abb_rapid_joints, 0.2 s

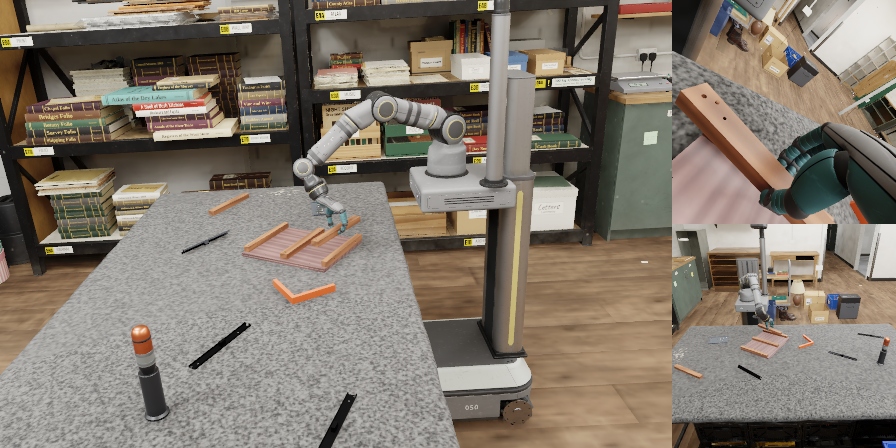R joints -21 61 -4 68 -146 -78 39, 450 216 74, 0 0 -100, -80 60 0, 21, tips 13 23 105, 18 56 105, 4 56 105. Torso joints 572. Base. Camera 440 1897 743, 1 -93 -36, -100 2 -6
MoveAbsJ [-21.2,61.2,-4.4,67.7,-145.5,-77.5,39.4], vmax, fine, tool0;
g_MoveTo 20.5;
Set_thumb [12.9,22.8,104.8];
Set_index [17.7,55.8,105.1];
Set_middle [3.6,56.1,105.5];
Set_torso [571.7];
Set_base [0.0,0.0,0.0];

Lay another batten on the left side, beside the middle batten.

MoveAbsJ [-25.7,64.7,-7.7,61.5,-144.7,-82.1,37.1], vmax, fine, tool0;
g_MoveTo 6.0;
Set_thumb [13.8,33.3,101.8];
Set_index [17.2,49.7,103.8];
Set_middle [3.2,51.3,103.4];
